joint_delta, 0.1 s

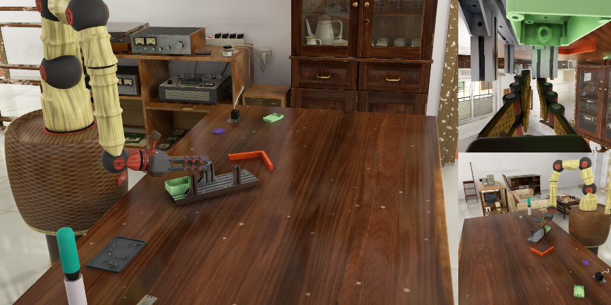R joints 38 15 67 96 98 74 -2, 498 -24 103, 70 66 -27, -70 71 -6, 12. Torso joints 213. Base. Camera 1052 -1520 809, -27 88 -39, 96 27 -4

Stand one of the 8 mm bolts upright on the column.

R506491495507492498506501 B500500500
